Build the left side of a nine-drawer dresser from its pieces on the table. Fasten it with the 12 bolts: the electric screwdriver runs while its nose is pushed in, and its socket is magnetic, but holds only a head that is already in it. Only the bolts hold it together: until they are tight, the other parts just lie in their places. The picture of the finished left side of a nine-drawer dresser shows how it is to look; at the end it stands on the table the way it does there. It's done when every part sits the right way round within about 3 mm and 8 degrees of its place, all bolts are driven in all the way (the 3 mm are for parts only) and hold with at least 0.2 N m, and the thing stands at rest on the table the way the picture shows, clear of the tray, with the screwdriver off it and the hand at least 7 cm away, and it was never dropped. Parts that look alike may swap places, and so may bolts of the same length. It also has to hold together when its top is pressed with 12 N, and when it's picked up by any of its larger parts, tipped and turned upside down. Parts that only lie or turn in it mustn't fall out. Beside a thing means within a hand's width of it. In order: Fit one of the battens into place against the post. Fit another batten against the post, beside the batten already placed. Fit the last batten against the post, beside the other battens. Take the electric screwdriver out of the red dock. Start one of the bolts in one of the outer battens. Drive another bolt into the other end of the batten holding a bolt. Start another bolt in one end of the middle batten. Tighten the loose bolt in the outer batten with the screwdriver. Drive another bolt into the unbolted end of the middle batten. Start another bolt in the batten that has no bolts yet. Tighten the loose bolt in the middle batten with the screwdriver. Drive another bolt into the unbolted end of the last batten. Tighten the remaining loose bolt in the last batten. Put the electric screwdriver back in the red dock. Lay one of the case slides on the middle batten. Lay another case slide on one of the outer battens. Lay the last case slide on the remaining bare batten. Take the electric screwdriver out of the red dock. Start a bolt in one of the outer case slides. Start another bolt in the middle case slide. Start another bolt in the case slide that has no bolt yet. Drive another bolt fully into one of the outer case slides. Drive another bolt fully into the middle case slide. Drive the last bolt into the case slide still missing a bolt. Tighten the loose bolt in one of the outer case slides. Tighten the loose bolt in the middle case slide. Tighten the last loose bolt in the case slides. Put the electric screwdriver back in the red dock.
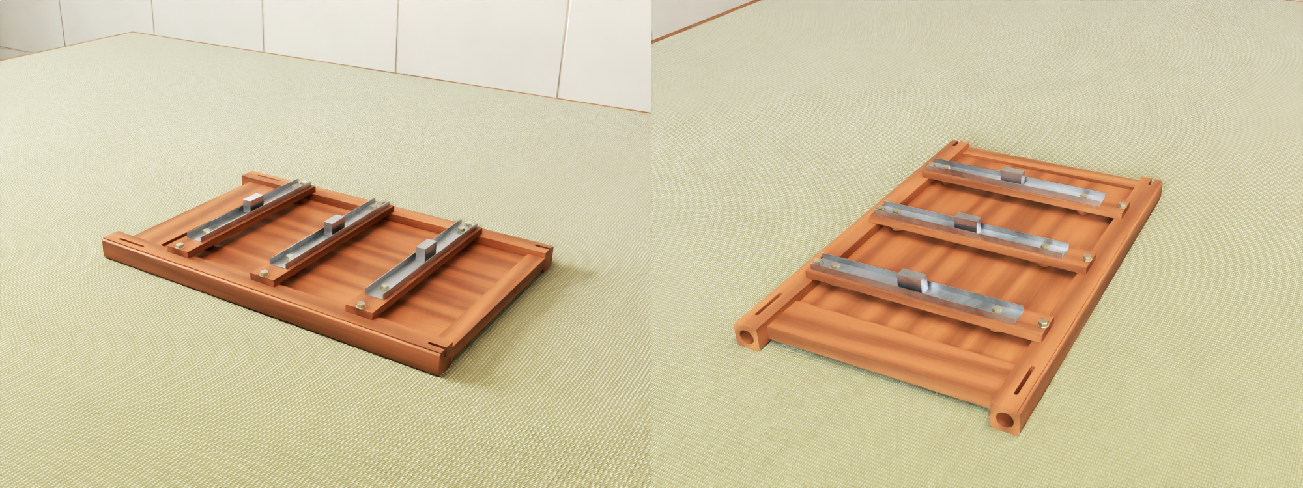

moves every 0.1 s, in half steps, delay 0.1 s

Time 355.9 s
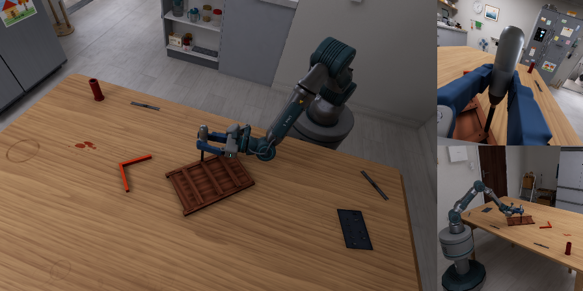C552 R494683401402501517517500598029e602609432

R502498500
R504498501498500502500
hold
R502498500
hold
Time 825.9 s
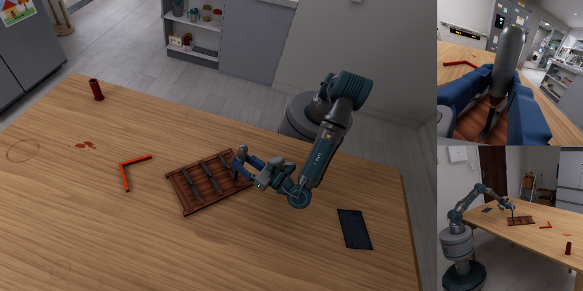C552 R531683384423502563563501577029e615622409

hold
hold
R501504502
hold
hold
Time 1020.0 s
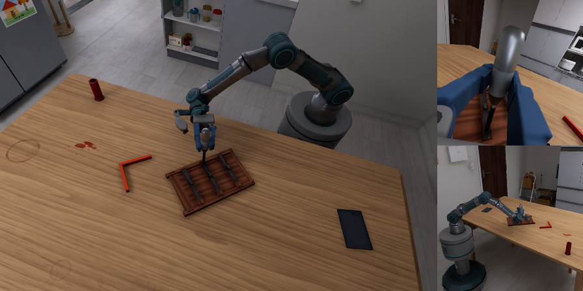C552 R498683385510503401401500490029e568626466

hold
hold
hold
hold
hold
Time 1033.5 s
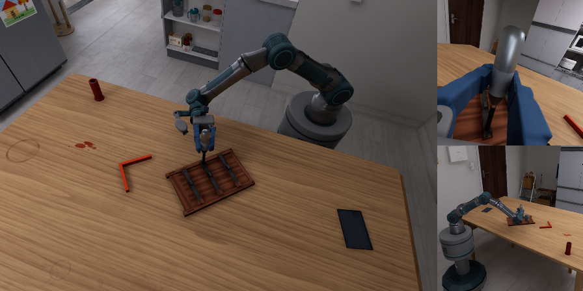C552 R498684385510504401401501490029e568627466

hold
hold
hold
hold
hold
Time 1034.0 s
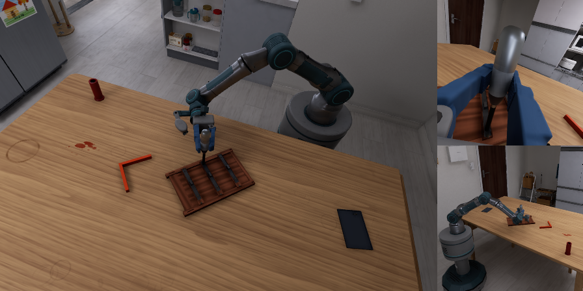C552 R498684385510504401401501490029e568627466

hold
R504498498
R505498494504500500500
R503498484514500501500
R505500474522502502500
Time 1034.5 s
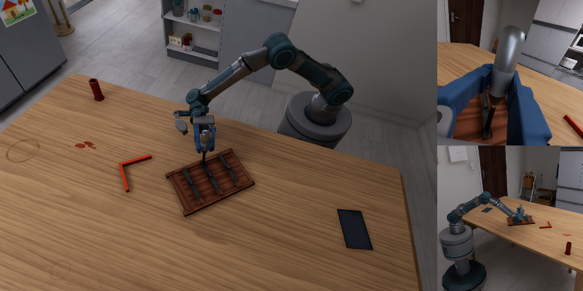C552 R498684384510507401401501490029e568626466

R507506467528502505500
R507510465532500505500
R506514462534500503500
R506516462536502504500
R505510464532502505500
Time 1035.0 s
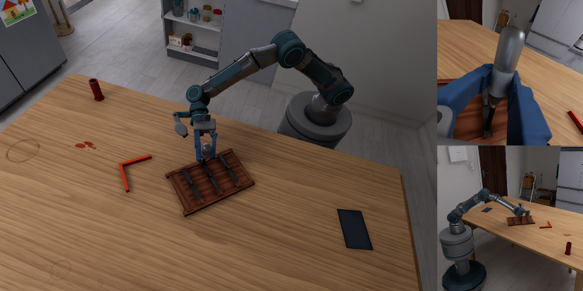C552 R499688375510537408401501490029e574621461

R507500469524500504500
R513484473516498504500
R524472478510496501500
R551472477508492501500
R578484473510484501500
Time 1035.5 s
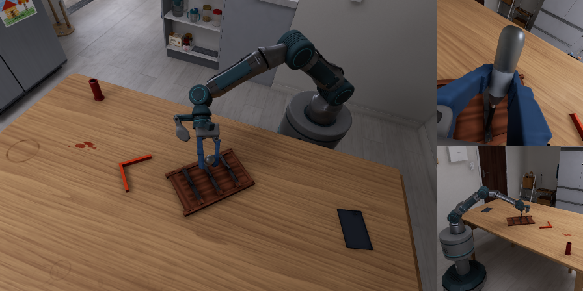C552 R503687367510554416401500488029e578617455

R595496466510480501500
R603506469512478500500
R604510470512478500500
R604510472512478501500
R607510475512478503500
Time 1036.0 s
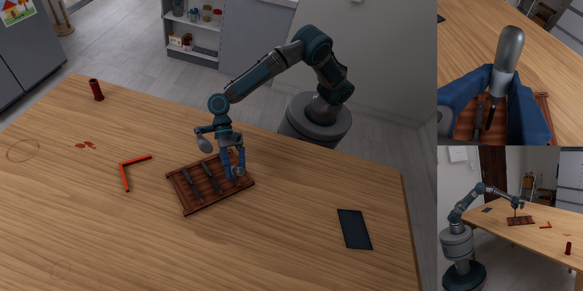C552 R529688358524562425405501470029e588609449

R609508477511478504500
R610504479512478502500
R613506480512478503500
R611510479511478505500
R608508479509478505500
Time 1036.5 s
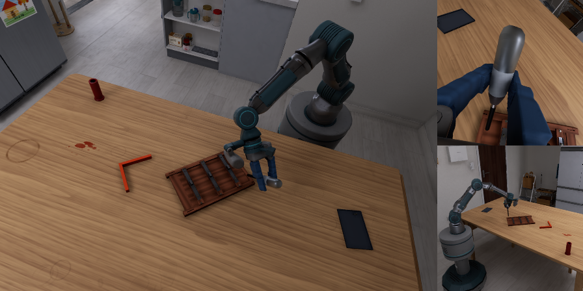C552 R558692351535571439412502452029e601602444

R606506480509478505500
R606508481510478506500
R607510481510478507500
R607510480509478504500
R608508482508478506500
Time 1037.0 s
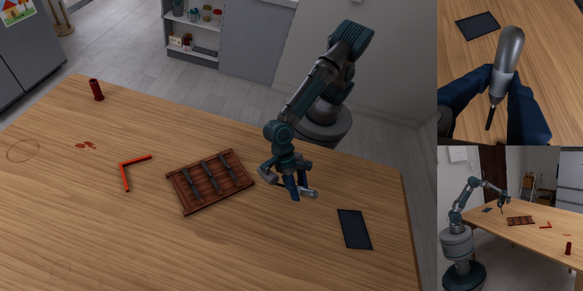C552 R587695346542578453424502435029e613597439

R608506486508478507500
R610506489507478507500
R608510491508478509500
R608510490508476509500
R609508491506476508500
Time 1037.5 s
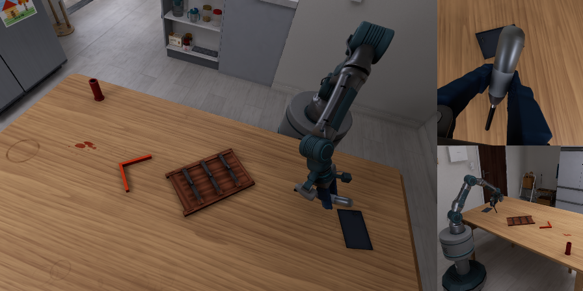C552 R616699342543584468439502421029e625595435

R608510495506478508500
R609512497504478509500
R608510500504476510500
R607508500505476509500
R607508500504476509500
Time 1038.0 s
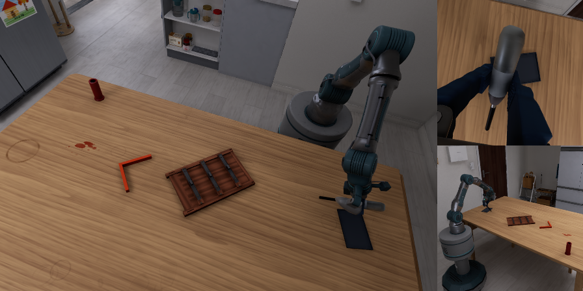C552 R646703340541590482458501409029e638594430

R607510499502476510500
R605510500502476510500
R602510502501476510500
R601510504501474510500
R602508505500474510500
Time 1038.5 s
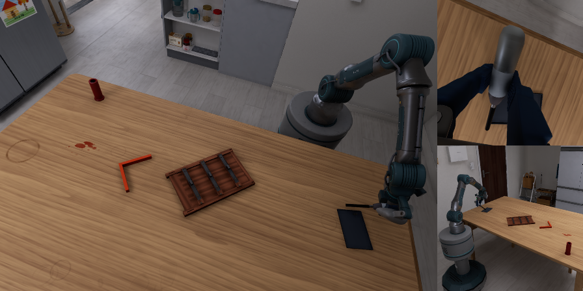C552 R675707340534594493479500402029e652596426

R586516505501480508500
R561524504501486504500
R530524503500490502500
R508518501
R498510502
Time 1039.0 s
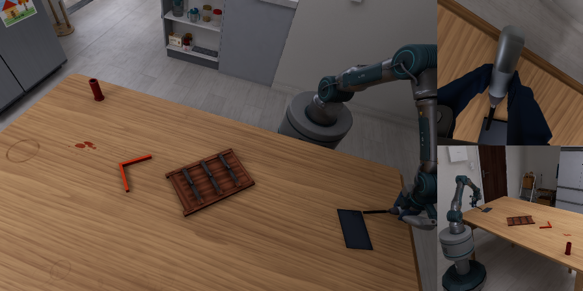C552 R692713340528596498495500400029e662599421

hold
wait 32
R498496502
R492498502
R488500503500500502500
R484504503
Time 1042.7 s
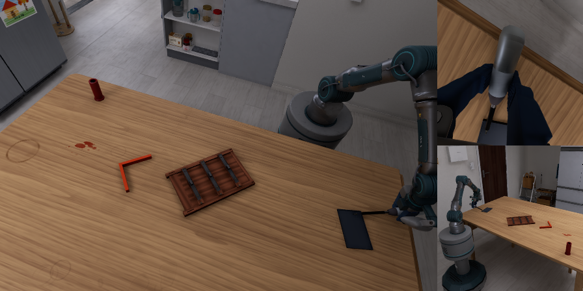C552 R691715340528596498495500400029e662600420

R484508503500500502500
R486508503
R490504503
R492500502
R494498502
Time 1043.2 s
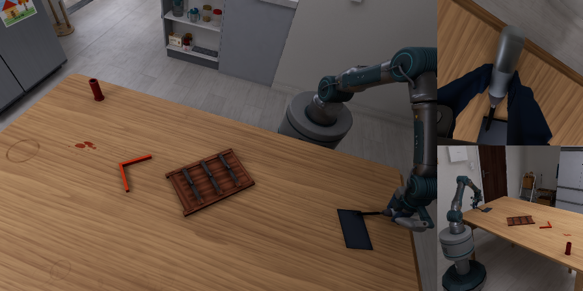C552 R688717340527596498495500400029e661601419

R494496502
R490496503
R484496503
R480498503
R478496503
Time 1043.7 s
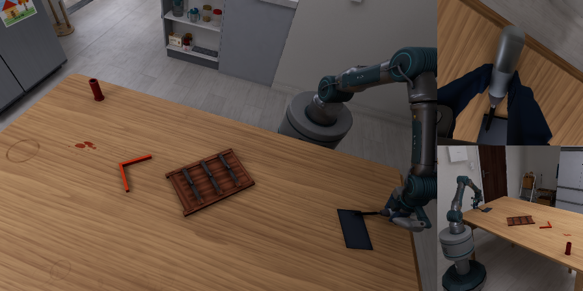C552 R685718340527596498495500400029e660601419

R478496505
R478496505
R478496503
R478496503
R478496505
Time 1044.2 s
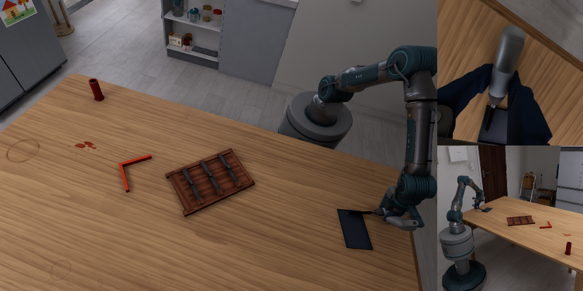C552 R680718341527596498494500400029e658600420

R484496505
R488496503
hold
hold
hold
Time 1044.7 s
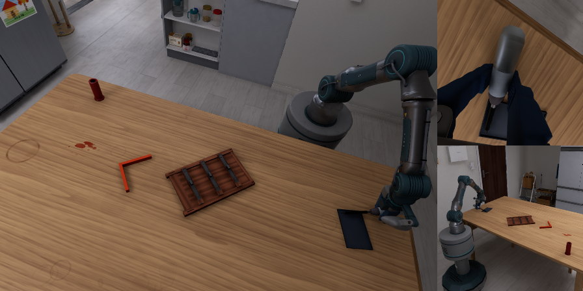C552 R676718341527596498494500400029e656600420

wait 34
R500494504
R498494504
R496494502
R494496502
R494496502
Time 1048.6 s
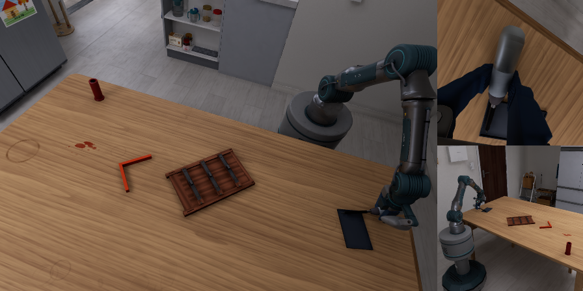C552 R676717341527596498495500400029e656600420

R496496502
R496498500
R494498500
R492498500
R492496502
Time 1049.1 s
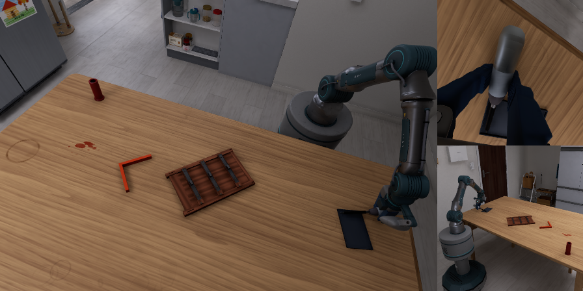C552 R675718341527596498495500400029e655600420

R494498502
hold
hold
R498496502
R496496502500500498500
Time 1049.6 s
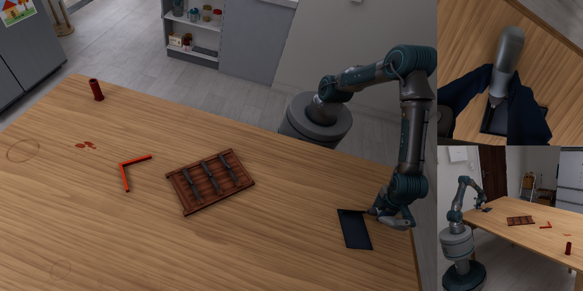C552 R674718341526596498495500400029e655600420

hold
R496496502
hold
hold
hold
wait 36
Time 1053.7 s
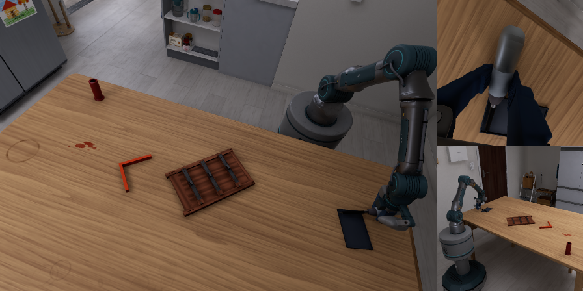C552 R673718341527596498494500400029e655600420

hold
R498492502
R500486502
R502470502
R500452502500502498500
R484440499502508496500
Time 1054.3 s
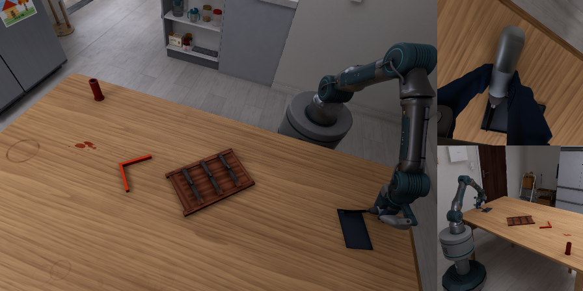C552 R674714341527596498494500400029e655599421

R464438496502512492500
R435450493501518488500
R411466493500524484500
R394474495501526482500
R389474495498526482500
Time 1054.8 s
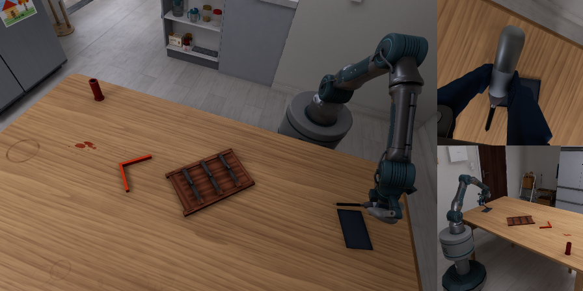C552 R658702339537593494478502402029e647596426

R391474494498526482500
R394474494497526482500
R394478500496524482500
R394478505495524483500
R394478505494524483500
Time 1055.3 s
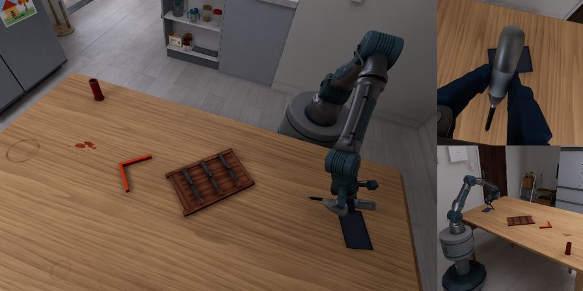C552 R628696338550585481456505410029e631597428

R396476504494522485500
R397476507492522486500
R397476509490524485500
R392476510490524485500
R390478512491522485500
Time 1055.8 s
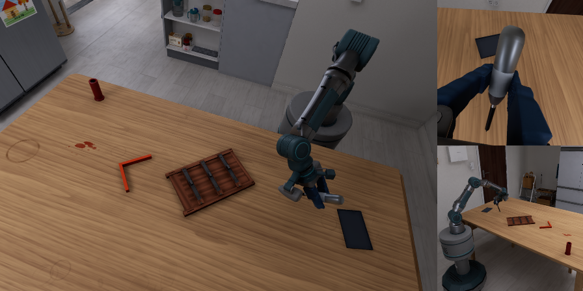C552 R599691339556574463439508421029e616600431

R391478514488522486500
R392478518488522487500
R393476520487522487500
R393478519487522488500
R395480519485522490500
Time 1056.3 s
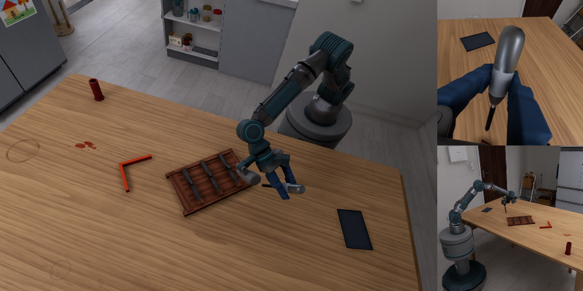C552 R569685343556561444425509435029e600606436

R397480522483520489500
R397480527483522490500
R395482532483522489500
R398480534482522491500
R399484534481522492500
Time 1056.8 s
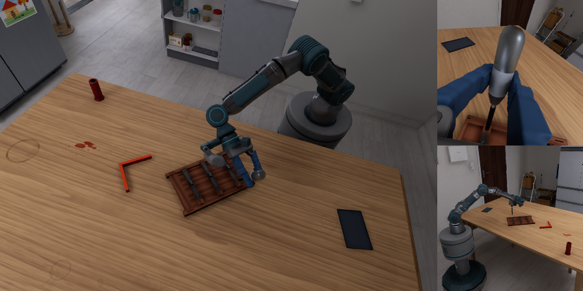C552 R540681350549546426414508449029e586615443

R399482537481522493500
R397482539481522494500
R397482541478524496500
R400484543478524496500
R400484546478524497500
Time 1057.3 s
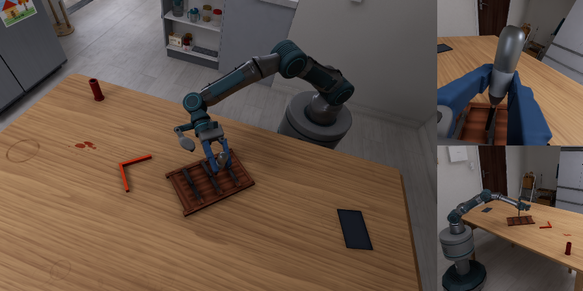C552 R511677360534528410406506466029e574625451

R398484549478524498500
R404488550478524499500
R413492548478522500500
R433502538482518501500
R455514524488514500500
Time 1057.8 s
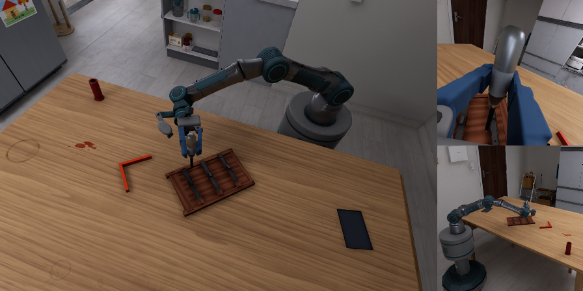C552 R485675373515509402401502485029e564638460

R477516512494508501500
R494514503498504500500
R502506500
R504502500
hold
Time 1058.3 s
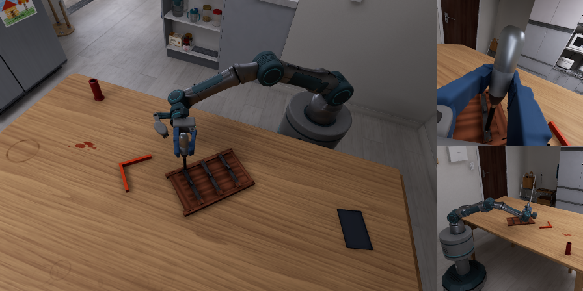C552 R480679375510505401400501490029e561643461

hold
hold
hold
hold
hold
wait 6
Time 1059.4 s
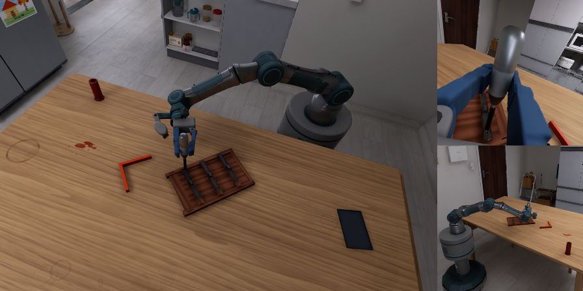C552 R480680375510505401400501490029e561643461

hold
hold
hold
hold
hold
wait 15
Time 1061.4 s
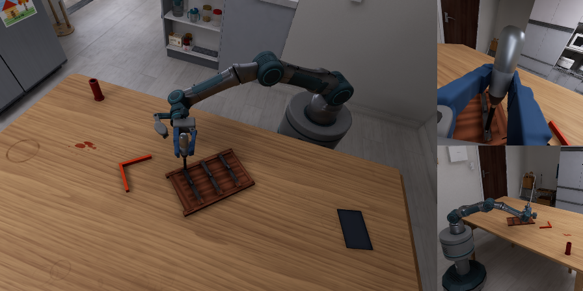C552 R480680375510505401400501490029e561643461

hold
hold
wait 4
R502496500
R500498500
R500500500
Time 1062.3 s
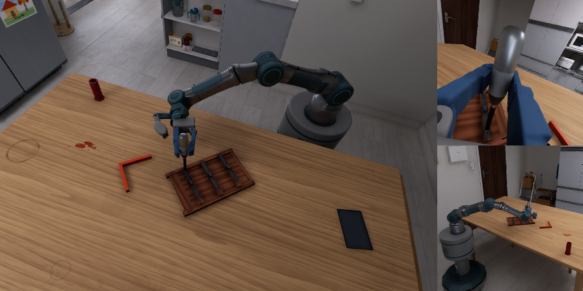C552 R480680375510505401400502490029e561644461

R500500500
hold
R502498502
R504498502
hold
